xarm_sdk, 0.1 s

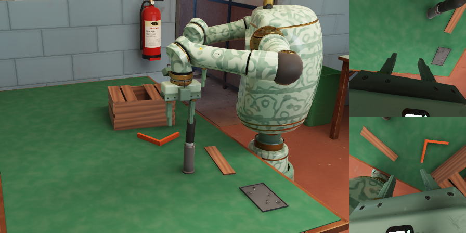R 329 117 272, 0 0 -100, 98 -18 0, 66. L 319 529 277, 0 0 -100, -89 -46 0, 57. Base. Camera 150 1641 741, 15 -92 -37, -98 -17 2
right.set_servo_cartesian([329.4, 117.1, 272.4, -179.8, 0.0, 79.6])
right.set_gripper_position(512)
left.set_servo_cartesian([318.6, 528.6, 277.2, 179.9, 0.3, -62.9])
left.set_gripper_position(439)
base.move(0.0, 0.0, 0.0)

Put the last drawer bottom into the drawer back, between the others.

right.set_servo_cartesian([328.4, 117.4, 272.7, -179.9, 0.1, 79.6])
left.set_servo_cartesian([317.6, 529.0, 277.3, 180.0, 0.2, -62.9])
base.move(-2.3, -1.7, 3.9)
